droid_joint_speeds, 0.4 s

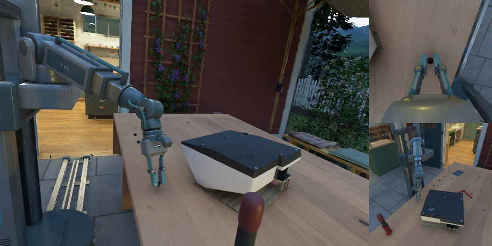R joints 48 74 42 48 -12 -55 -148, 427 -474 795, 10 -36 -93, -96 -27 0, 14. Torso joints 668. Base. Camera 263 -1073 1163, 35 90 -26, 94 -34 10

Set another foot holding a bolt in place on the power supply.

[-0.01, 0.06, -0.002, -0.002, -0.01, -0.06, 0.04, 0.90, 0.000, 0.000, 0.000, 0.000]
